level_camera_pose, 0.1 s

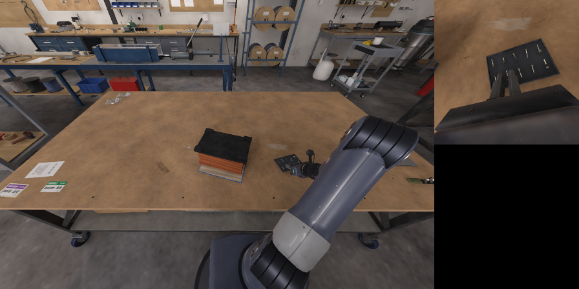R 410 673 492, -19 70 69, 96 0 26, 12. Base. Head 0 45. Camera 698, 0 71 70, 100 0 0
R603668373481570569596500526012 B500500500 E500500

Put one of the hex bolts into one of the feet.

R603669373
